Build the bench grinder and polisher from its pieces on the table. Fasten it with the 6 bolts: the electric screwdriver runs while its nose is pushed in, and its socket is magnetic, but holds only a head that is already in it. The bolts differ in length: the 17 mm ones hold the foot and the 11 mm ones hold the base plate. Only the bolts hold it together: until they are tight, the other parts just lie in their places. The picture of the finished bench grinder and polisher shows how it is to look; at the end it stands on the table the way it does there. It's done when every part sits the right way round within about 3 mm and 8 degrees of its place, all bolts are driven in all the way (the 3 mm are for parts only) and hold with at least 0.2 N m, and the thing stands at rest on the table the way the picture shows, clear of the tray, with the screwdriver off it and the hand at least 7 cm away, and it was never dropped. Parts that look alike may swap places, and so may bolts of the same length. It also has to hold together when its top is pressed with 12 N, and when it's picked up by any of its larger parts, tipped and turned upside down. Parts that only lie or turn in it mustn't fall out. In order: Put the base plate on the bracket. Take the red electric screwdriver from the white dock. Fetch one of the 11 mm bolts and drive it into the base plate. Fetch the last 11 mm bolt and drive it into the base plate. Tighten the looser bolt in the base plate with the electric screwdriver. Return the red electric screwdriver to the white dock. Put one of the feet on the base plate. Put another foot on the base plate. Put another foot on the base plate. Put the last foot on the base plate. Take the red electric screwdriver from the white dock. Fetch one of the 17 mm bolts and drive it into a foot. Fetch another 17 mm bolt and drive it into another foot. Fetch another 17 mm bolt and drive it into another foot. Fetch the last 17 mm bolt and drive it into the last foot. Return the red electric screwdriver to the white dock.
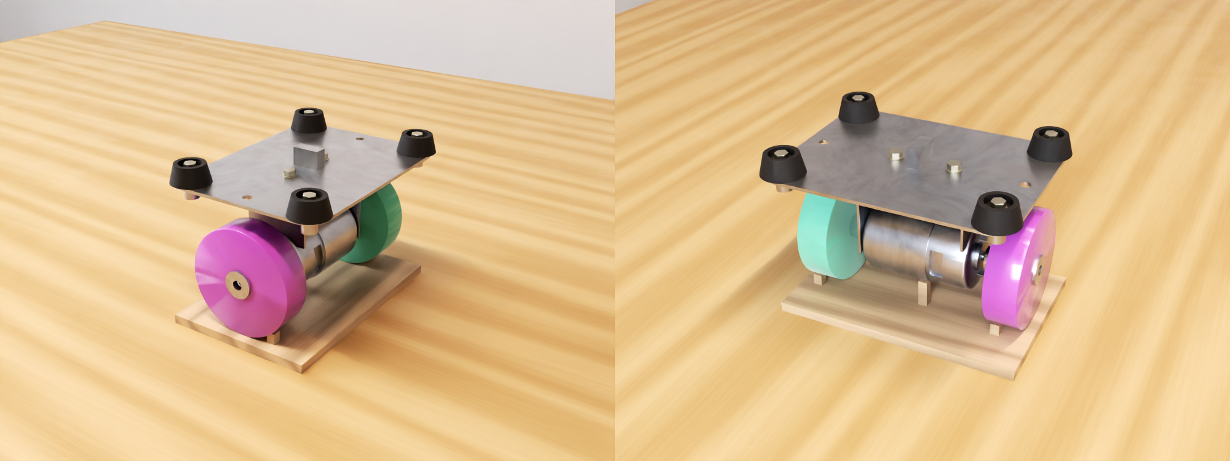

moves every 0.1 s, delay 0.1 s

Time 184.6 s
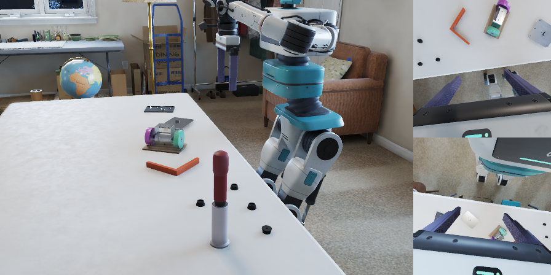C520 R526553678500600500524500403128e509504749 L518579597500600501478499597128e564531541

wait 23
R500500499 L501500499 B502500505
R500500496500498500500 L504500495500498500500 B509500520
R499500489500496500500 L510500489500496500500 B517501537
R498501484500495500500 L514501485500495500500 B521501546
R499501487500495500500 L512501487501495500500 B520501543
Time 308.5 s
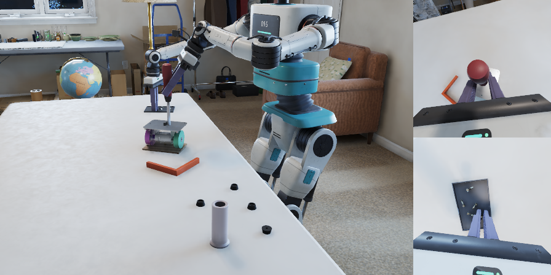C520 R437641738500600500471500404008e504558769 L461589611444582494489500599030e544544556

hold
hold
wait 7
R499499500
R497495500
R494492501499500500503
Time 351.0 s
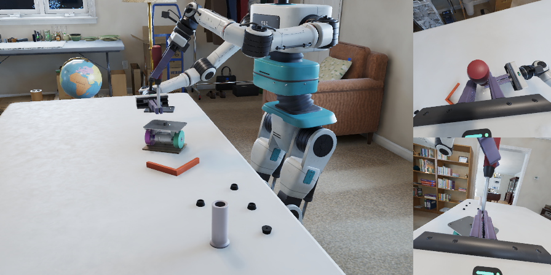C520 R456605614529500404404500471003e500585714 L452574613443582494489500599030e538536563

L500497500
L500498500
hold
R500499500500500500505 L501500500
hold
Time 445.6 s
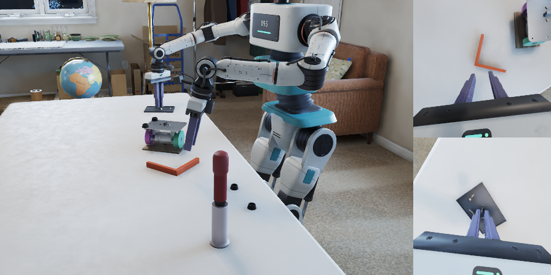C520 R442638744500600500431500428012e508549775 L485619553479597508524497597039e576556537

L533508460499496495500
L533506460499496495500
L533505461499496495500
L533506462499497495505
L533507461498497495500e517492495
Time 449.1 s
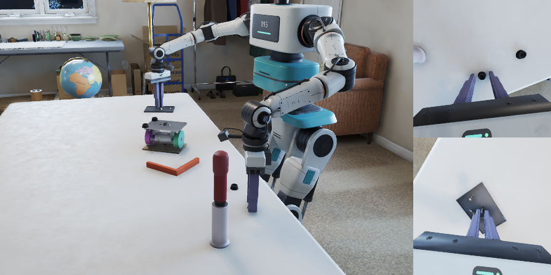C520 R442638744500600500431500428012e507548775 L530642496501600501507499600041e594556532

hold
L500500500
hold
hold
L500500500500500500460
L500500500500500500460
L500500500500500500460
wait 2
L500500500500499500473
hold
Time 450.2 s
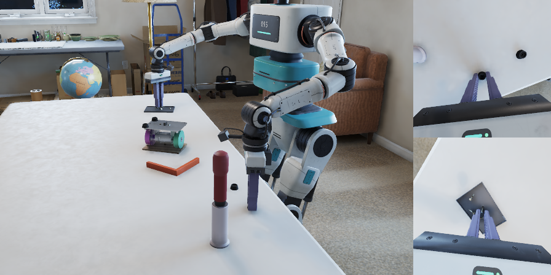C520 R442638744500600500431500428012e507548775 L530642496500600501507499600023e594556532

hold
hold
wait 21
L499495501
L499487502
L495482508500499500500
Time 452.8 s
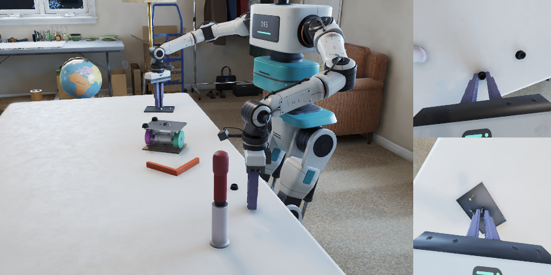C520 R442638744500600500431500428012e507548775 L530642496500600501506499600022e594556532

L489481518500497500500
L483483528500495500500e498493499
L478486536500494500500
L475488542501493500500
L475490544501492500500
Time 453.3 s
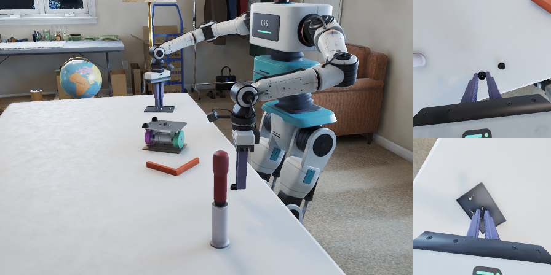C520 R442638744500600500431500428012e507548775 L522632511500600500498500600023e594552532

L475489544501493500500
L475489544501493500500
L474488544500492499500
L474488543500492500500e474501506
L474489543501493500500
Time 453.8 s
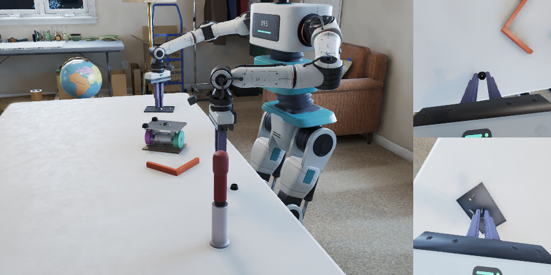C520 R442638744500600500431500428012e507548775 L508625535500600501483499598022e585555534

L475490544501493500500
L474490544500492500500
L472489543500492500500
L473489543501493500500
L474490543500493500500
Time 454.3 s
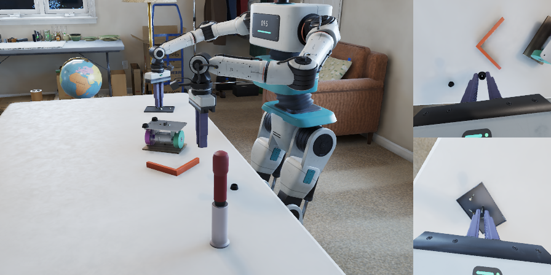C520 R442638744500600500431500428012e507548775 L494619560501600501469499595022e568556541

L474490543500492501500e468497520
L474491543500493501500
L474491542500493501500
L475491542500493500500
L477492538500493500500
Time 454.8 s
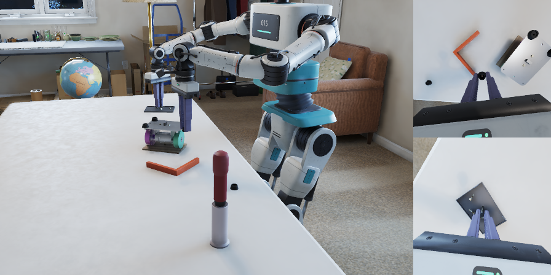C520 R442638744500600500431500428012e507548775 L480614584500600501455499589022e551556553

L481497534500494501500
L487504524501496501500
L493510513
L497511505500499500500
L499507502
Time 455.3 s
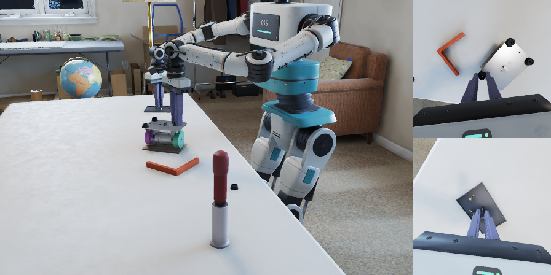C520 R442638744500600500431500428012e507548775 L473615597500600502448499586022e541556565

L500504500
hold
L501500500
hold
hold
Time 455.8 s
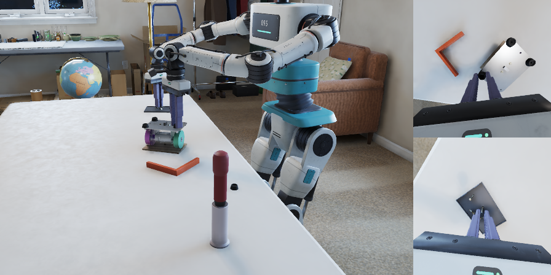C520 R442638744500600500431500428012e507548775 L473617598500600501448499585022e541557566

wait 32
L500502500
L500504499
L500505499
L500504499
L500503499
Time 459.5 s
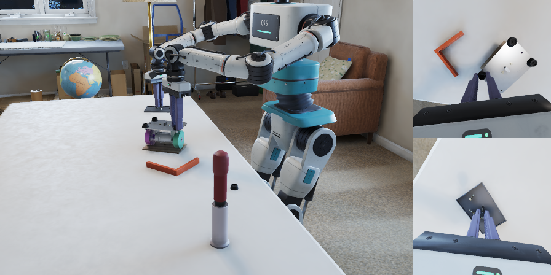C520 R442638744500600500431500428012e507548775 L473618597500600501448499585022e541557566

L500502500
L500501500
L500500500500500500515
L500500500500500500511
hold
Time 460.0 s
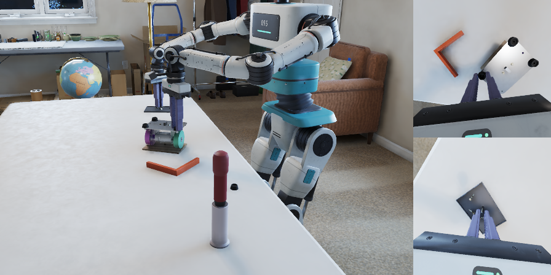C520 R442638744500600500431500428012e507548775 L473619597500600501448499585024e541558566

hold
hold
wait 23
L500499500
L501493499
L502486497500500500504
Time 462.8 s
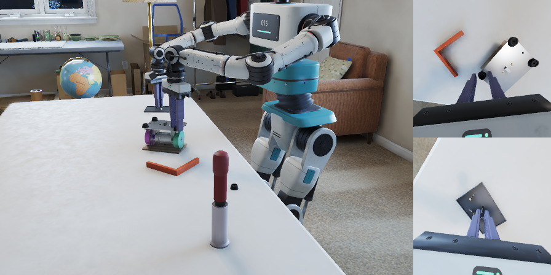C520 R442638744500600500431500428012e507548775 L473619597500600501448499585033e541558566

L506486492500501500500
L512490485500502500500e510494482
L519497474500503500500
L524503465500504500500
L526507462500505500500
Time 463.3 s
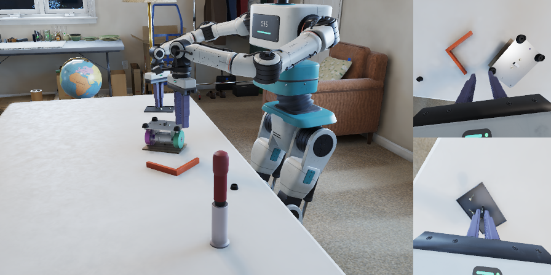C520 R442638744500600500431500428012e507548775 L480614588499600501451499587037e546555558

L527510462500505499500
L527511462500505499500
L527510461500505499504
L527510461500505500500
L528511462500505500500
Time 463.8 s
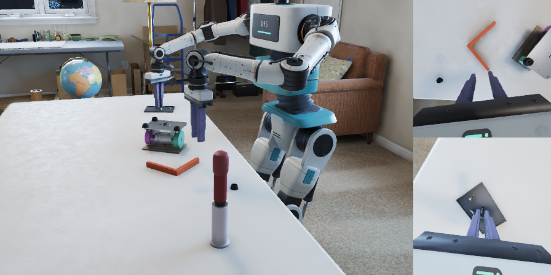C520 R442638744500600500431500428012e507548775 L494619566500600501460499592037e563558544

L527510462500504499500e532495484
L526509462500504499500
L526510462500505500500
L526510461500505500500
L526509461500505500500
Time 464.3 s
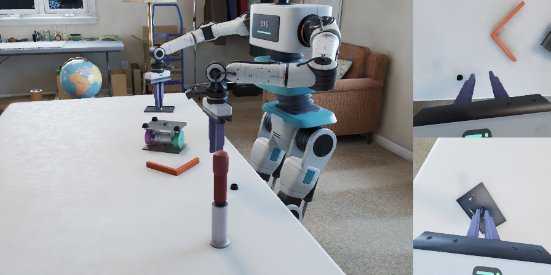C520 R442638744500600500431500428012e507548775 L509625545500600501469499595041e582556535

L525510463500504500500
L522511468500504500500
L518513474
L512515484499502500500
L506515493
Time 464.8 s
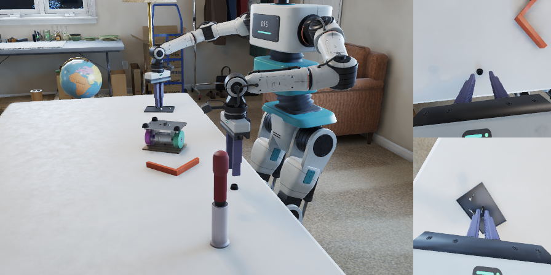C520 R442638744500600500431500428012e507548775 L519630528500600502475498597041e594554532

L502511498
L500506499
L500502500
hold
hold
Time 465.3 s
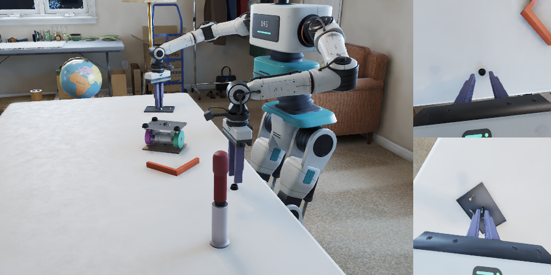C520 R442638744500600500431500428012e507548775 L521635526500600501476499597041e595555532

hold
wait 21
L500502500
L499506499
L499509499
L499512499
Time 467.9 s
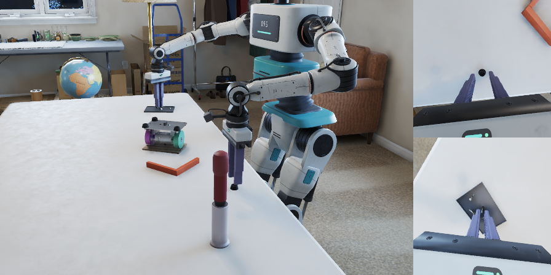C520 R442638744500600500431500428012e507548775 L521637526500600501476499597041e595556532

L500513499
L500511500e497501501
L499507500500500500500
L499504500
hold
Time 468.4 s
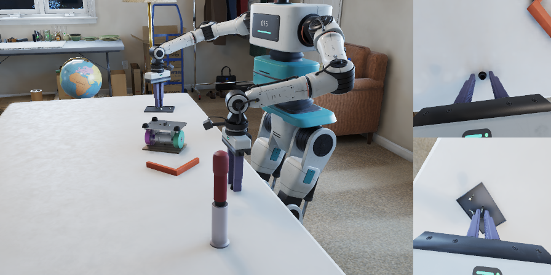C520 R442638744500600500431500428012e507548775 L520642525500600501476499597041e593557533

hold
hold
L500500500
hold
hold
L500500500500500500460
L500500500500500500460
L500500500500500500460
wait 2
L500500500500500500490
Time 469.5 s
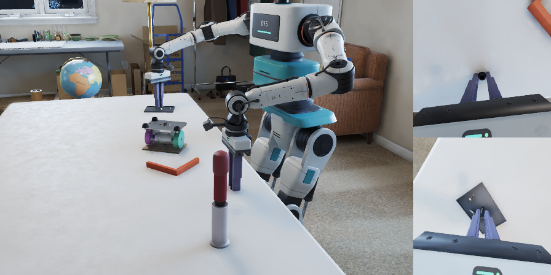C520 R442638744500600500431500428012e507548775 L520643525500600501476499597023e593557533

L500500500500500500490
L500500500500500500490
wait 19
L500496501
L499489502
L496483507500503500500
L493480515500508499500
L489480525500513499500
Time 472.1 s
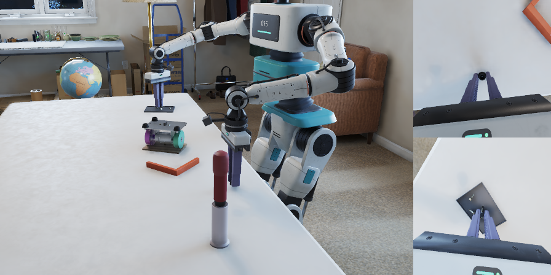C520 R442638744500600500431500428012e507548775 L519638527500600501478499598023e594556533

L483483535501518500500
L480486541501521500500
L478487543500522500500
L478488544500522500500e473501507
L479487544500522500500
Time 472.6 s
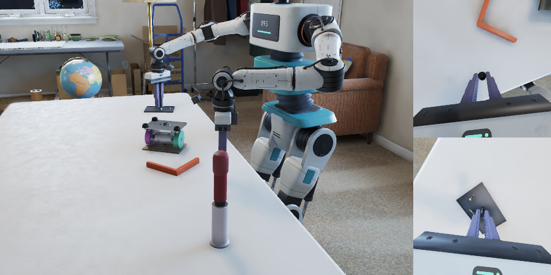C520 R442638744500600500431500428012e507548775 L512630544500600501508499600023e585557534

L480487544500522500500
L480488544501523500500
L480489543501522500500
L480489544500522500500
L479489545500522500500
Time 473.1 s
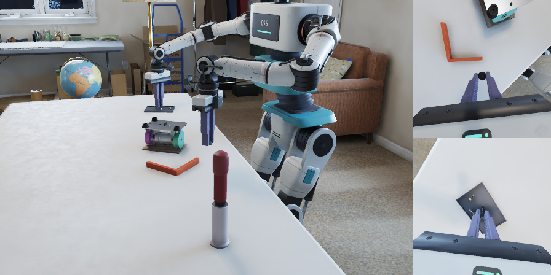C520 R442638744500600500431500428012e507548775 L500622571501600501553499585023e569557541

L479489545500522500500e465495521
L479489544500522500500
L479489543501522500500
L479489543501522501500
L479488543500522501500
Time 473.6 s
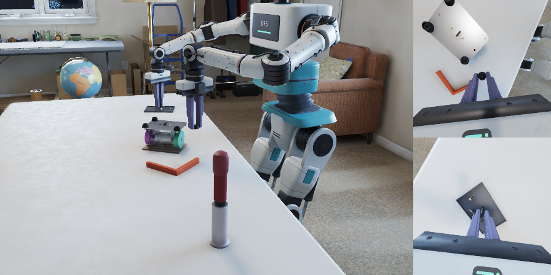C520 R442638744500600500431500428012e507548775 L488616596502600500583498555023e550555554

L480490540500521501500
L483496535500518501500
L488503526500513501500
L493509515500507500500
L497510507
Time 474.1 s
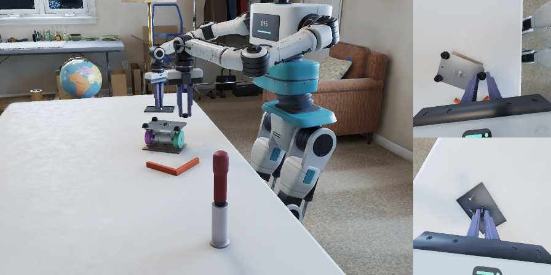C520 R442638744500600500431500428012e507548775 L479613617501600500598499522023e537553569

L500508502
L500504500
hold
L500500500
hold
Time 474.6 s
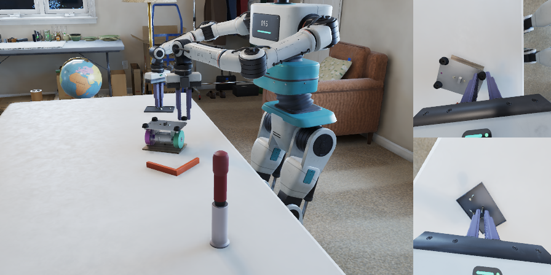C520 R442638744500600500431500428012e507548775 L479616618501600500598499520023e537554571

hold
hold
L500500500500501500500
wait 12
L501502500
L501504499
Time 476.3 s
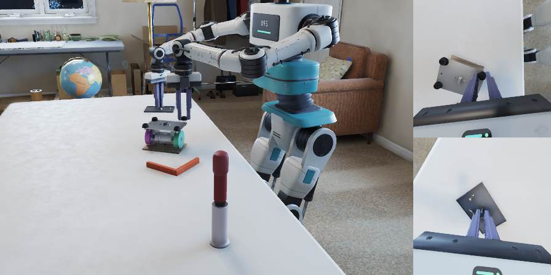C520 R442638744500600500431500428012e507548775 L479616618501600500598499519023e537554571

L501505499
L500505499
L500504500
L501503500
L501502500
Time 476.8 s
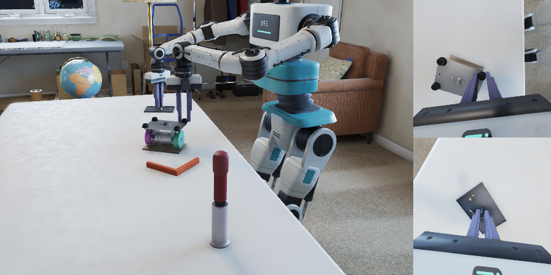C520 R442638744500600500431500428012e507548775 L479619618501600500598499519023e537555571

L500502500
hold
L500500500500500500514
L500500500500500500511
hold
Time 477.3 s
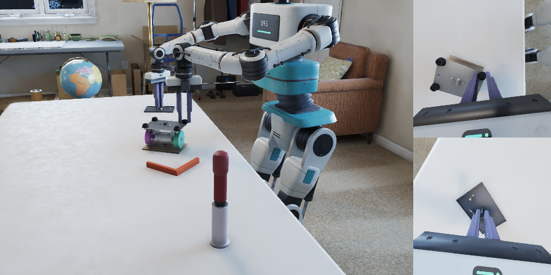C520 R442638744500600500431500428012e507548775 L479619618501600500598499519023e537556571

hold
hold
hold
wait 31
L500496499
L500489498500499500500e499492496
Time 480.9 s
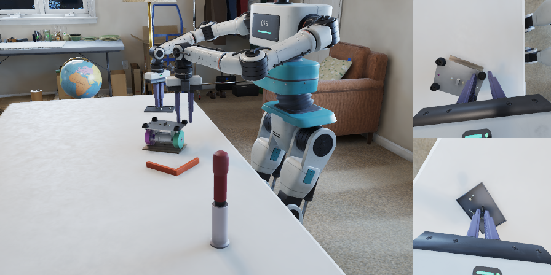C520 R442638744500600500431500428012e507548775 L479619618501600500598499519034e537556571

L502484493499496501503
L505483485499492502500
L508485473498487503506
L511491460497482503500
L513495454496478504503
